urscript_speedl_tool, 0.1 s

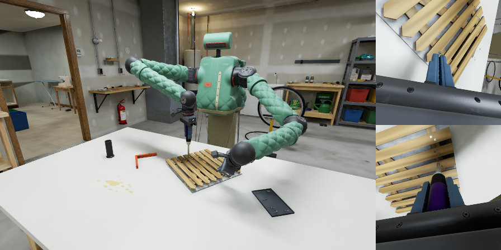R 0 372 961, 0 100 0, -45 0 89, 30. L 155 460 750, -24 72 65, 41 -53 74, 2. Base. Camera 539, 0 31 95, 100 0 0

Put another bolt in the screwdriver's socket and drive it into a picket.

speedl(in_tool([0.000, 0.000, 0.000, 0.00, 0.00, 0.00]), a=5) # right
rq_move(210) # right
speedl(in_tool([0.065, -0.014, 0.076, -0.13, 0.21, 1.56]), a=5) # left
rq_move(248) # left
set_base([0.000, 0.000, 0.00])
